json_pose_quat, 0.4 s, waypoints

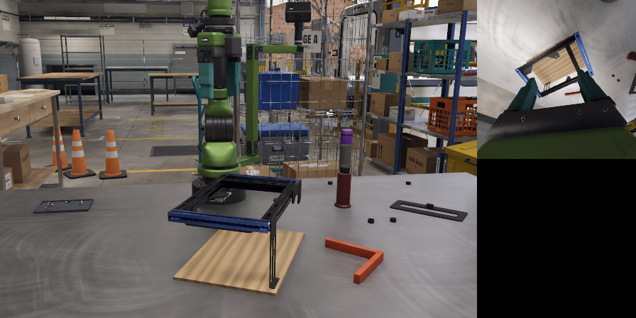R 231 -276 352, 0 0 -100, 0 100 0, 78. Camera 859 -1052 431, -58 78 -22, 80 60 0
{"arm": {"position": [0.231, -0.276, 0.352], "rotation": [0.002, -0.001, 1.000, 0.000], "gripper": 0.078}}

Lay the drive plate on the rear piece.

{"arm": {"position": [0.315, -0.177, 0.293], "rotation": [0.021, 0.003, 1.000, 0.011], "gripper": 0.036}}
